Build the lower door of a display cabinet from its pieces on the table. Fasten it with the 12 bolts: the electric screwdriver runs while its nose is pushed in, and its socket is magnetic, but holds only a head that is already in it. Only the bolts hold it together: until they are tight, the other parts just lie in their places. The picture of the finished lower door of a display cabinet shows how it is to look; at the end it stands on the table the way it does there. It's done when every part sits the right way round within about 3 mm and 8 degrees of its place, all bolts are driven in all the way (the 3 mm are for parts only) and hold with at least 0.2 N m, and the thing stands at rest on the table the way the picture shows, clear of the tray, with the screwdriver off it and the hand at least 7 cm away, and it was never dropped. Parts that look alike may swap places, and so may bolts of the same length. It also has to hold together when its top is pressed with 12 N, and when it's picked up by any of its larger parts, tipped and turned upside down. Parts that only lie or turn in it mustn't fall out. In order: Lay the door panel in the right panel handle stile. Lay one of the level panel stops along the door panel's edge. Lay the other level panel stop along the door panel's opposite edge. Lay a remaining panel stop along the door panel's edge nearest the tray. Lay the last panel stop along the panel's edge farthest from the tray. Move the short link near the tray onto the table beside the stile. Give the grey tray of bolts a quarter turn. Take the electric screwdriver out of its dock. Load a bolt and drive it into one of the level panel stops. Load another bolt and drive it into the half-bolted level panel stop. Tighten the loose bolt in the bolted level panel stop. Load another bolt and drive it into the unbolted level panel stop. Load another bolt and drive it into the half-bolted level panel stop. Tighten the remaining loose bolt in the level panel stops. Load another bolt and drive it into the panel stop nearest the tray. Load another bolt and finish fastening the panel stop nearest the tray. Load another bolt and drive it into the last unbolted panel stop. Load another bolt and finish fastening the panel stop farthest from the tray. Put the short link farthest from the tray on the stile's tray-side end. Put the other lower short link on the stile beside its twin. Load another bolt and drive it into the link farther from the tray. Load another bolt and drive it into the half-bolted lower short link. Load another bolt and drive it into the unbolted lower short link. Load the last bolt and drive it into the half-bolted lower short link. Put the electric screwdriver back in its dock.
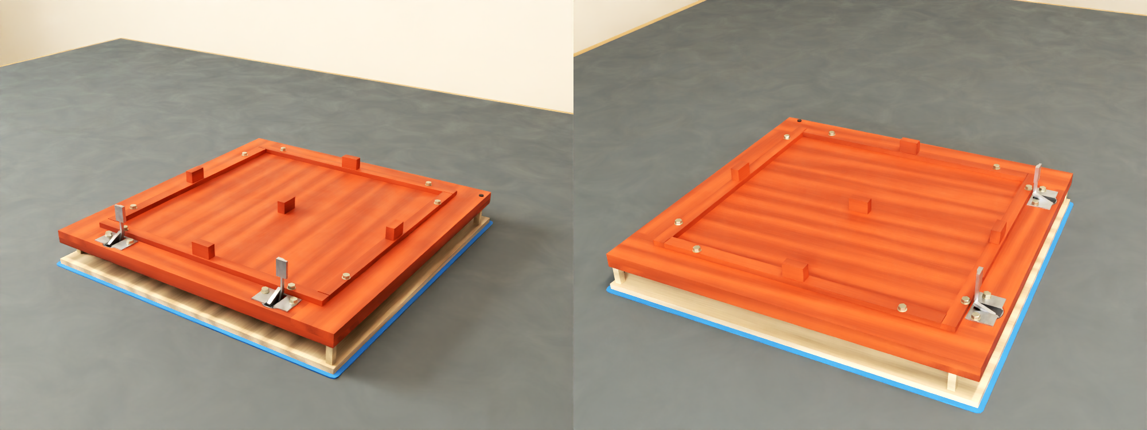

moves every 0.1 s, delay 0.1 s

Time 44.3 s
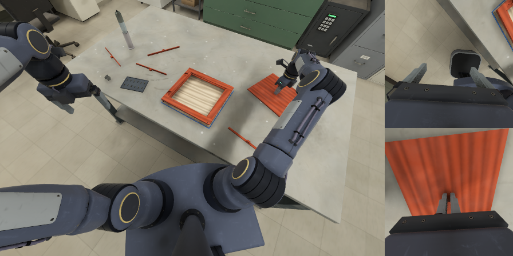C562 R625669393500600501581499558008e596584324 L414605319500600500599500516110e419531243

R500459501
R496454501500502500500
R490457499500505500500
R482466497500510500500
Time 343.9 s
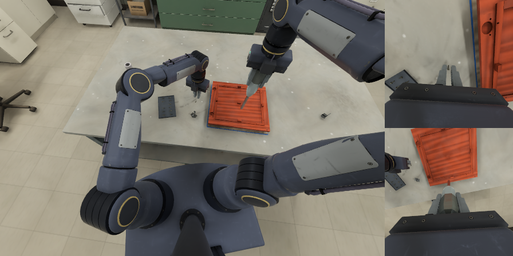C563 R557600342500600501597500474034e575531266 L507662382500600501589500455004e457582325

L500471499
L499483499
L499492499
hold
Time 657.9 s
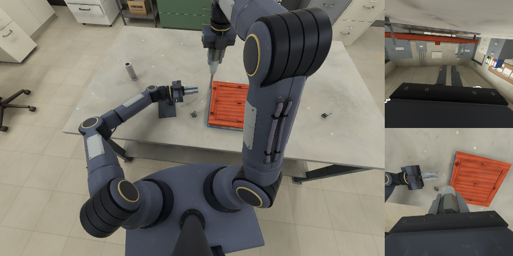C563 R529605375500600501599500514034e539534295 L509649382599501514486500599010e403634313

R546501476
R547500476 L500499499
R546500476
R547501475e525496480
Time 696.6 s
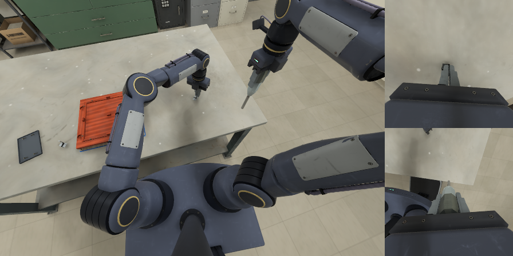C563 R557598343500600501586500551034e575531266 L508666385500600500588500453013e458591327

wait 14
L499499498
L497499493
L494499490e486495500
L495499492
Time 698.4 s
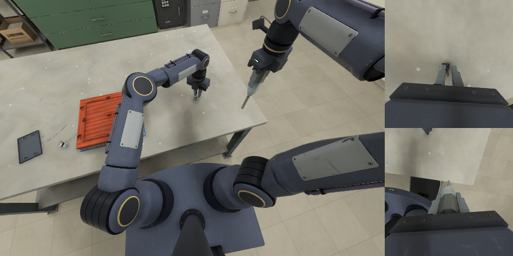C563 R557598343500600501586500551034e575531266 L508666384500600500588500453014e455590327

hold
hold
L500499499500500500486
hold
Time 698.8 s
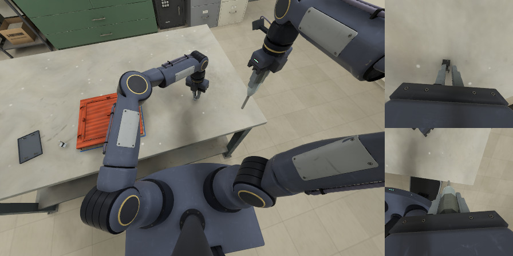C563 R557599343500600501586500551034e575531266 L507666383500600500588500453014e454590327

hold
hold
hold
hold
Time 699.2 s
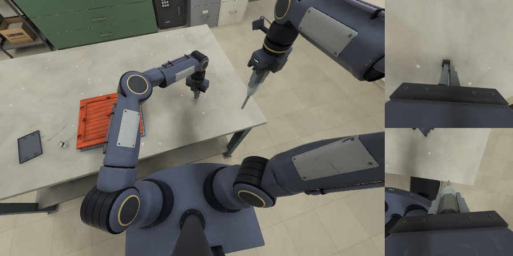C563 R557599343500600501586500551034e575531266 L507666383500600500588500453002e454590327

hold
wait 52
L499495498
L499484498
L499472499
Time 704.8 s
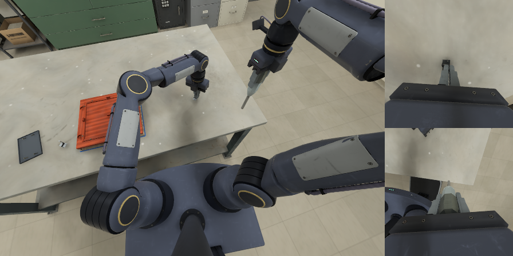C563 R557599343500600501586500551034e575531266 L507664382500600500588500453002e454588327

L498461498
L495456497500499500500
L489459494500498500500
L479469491500497500500
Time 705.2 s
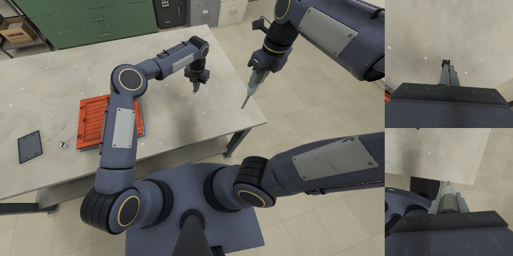C563 R557599343500600501586500551034e575531266 L505647382500600500589500454002e452579324

L468479486500495500500e467480491
L461488483500494500500
L455494481500493500500
L452497479500493500500
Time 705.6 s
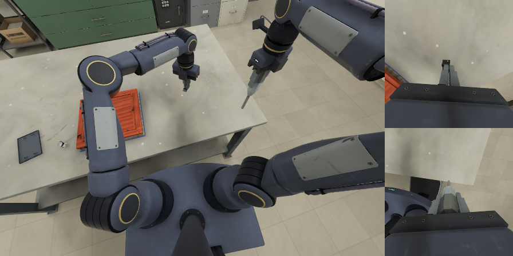C563 R557598343500600501586500551034e575531266 L489640375500600501593500462002e436569318

L453499479499493500500e459486481
L453498479499493500500
L453498480500493500500
L452498479500492500500
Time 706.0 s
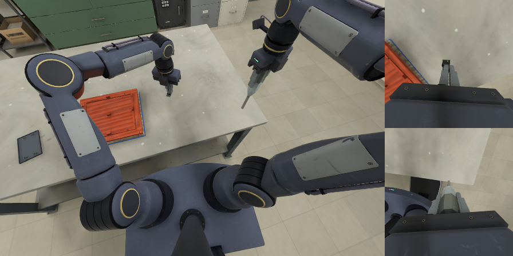C563 R557598343500600501586500551034e575531266 L468640366500600501596500472002e419562308

L453498478499492500500e469488474
L453498478499493500500
L451499478500493501500
L453499479500493500500
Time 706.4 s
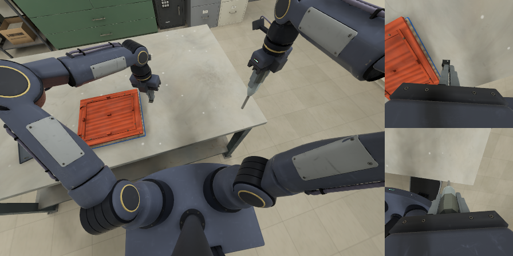C563 R557599343500600501586500551034e575531266 L448640357500600501599500483002e406556295

L452498479500492500500e479491468
L451498478500492500500
L451497478499493500500
L452497479499493500500
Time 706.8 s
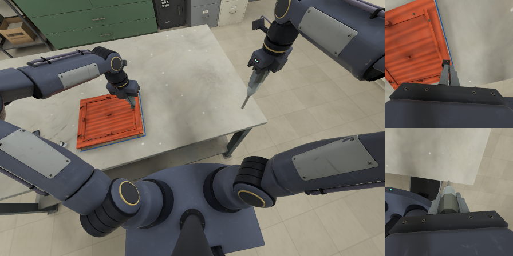C562 R557598343500600501586500551034e575531267 L427639348500600501600500495002e399551281

L453499480500493501500
L452499479500492501500
L453498479500492500500e493496474
L453497479500493500500
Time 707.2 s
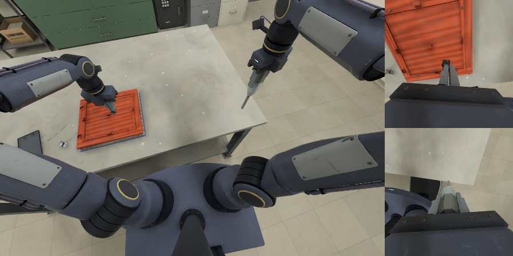C562 R557598343500600501586500551034e575531267 L406639340500600501600500506002e396548269

L453498479500493500500
L453498479500493500500
L453498479500493501500
L452498479500492501500
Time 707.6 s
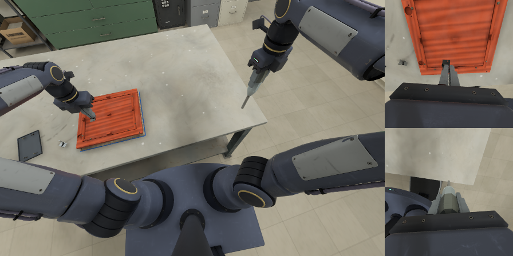C562 R557598343500600501586500551034e575531267 L383638330500600501598500518002e395546260

L452499480500492500500
L459503482500494500500e491506492
L469509486500495501500
L481516491500497501500
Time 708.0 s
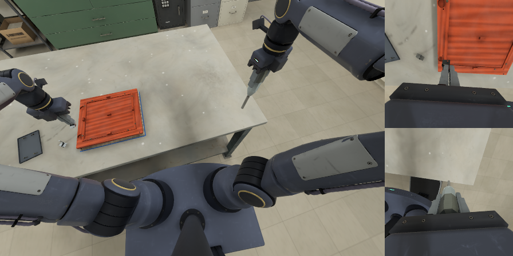C562 R557598343500600501586500551034e575531267 L368640324500600501597500526002e392548257

L491524495
L497527498500499500500
L499524499
L501516499
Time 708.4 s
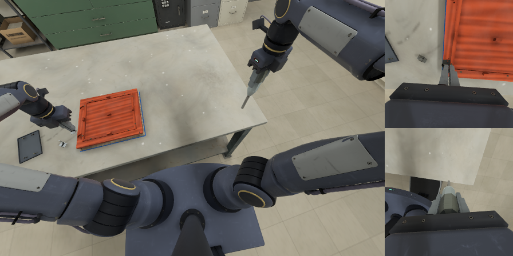C562 R557598343500600501586500551034e575531267 L365651323500600500596500528002e388552259

L501508499
hold
hold
hold
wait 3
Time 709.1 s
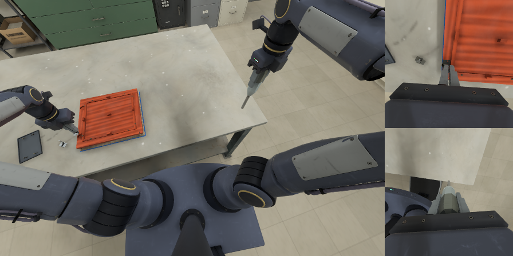C562 R557598343500600501586500551034e575531267 L365653323500600500596500528002e387553259

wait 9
L501499498500500499500
L501502496502501494500
L500505494504502487500
L499506494505502485500
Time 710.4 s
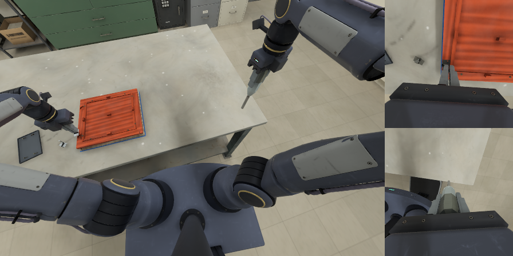C562 R557598343500600501586500551034e575531267 L365654322509600503596490526002e385555257

L500505495505502486500
L501504496504501490500
L501504498502500495500
L501504499
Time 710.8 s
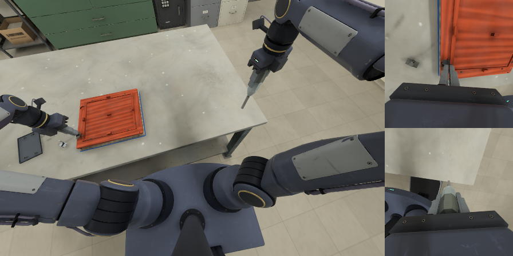C562 R557598343500600501586500551034e575531267 L365657320525597508594474524002e381560255

L501504499
L500503499
L499501498
L498501498
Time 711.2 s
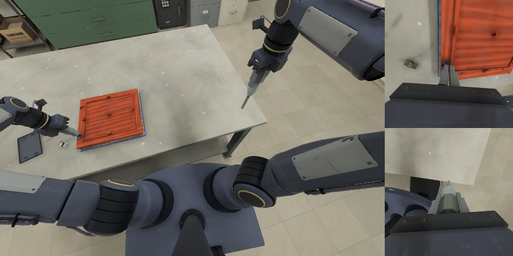C562 R557598343500600501586500551034e575531267 L365658320525597508594474524002e380561255

L497501498
L497501498499500501500
L497501498499500503500e500500499
L498501498498500509500
